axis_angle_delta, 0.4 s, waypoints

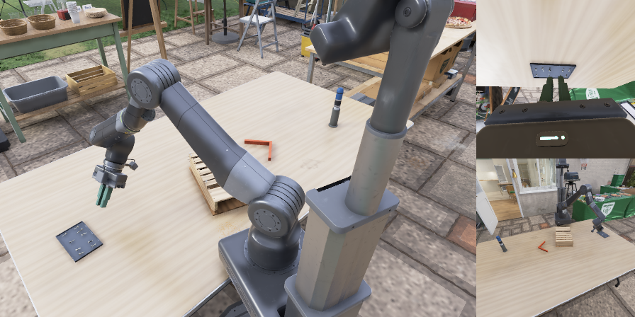R 501 416 853, -33 53 -78, -85 -53 -1, 10. Base. Camera -409 348 1645, 71 -36 -61, -45 -89 0

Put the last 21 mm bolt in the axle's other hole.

position: 1.3 5.6 -4.9; rotation: 0.81 0.49 -0.31 14.2
base: 0.0 0.0 0.0
